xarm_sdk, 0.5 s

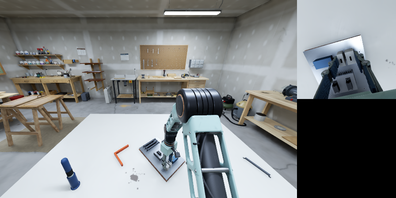R 480 6 59, -1 -1 -100, -62 78 0, 50. Base. Camera 13 135 720, 93 0 -37, 0 -100 0
arm.set_servo_cartesian([479.8, 5.7, 58.9, -180.0, -0.5, -141.4])
arm.set_gripper_position(305)
base.move(0.0, 0.0, 0.0)

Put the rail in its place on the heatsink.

arm.set_servo_cartesian([480.0, 5.7, 56.6, -179.9, -0.5, -141.4])
arm.set_gripper_position(246)
base.move(0.0, 0.2, 0.0)
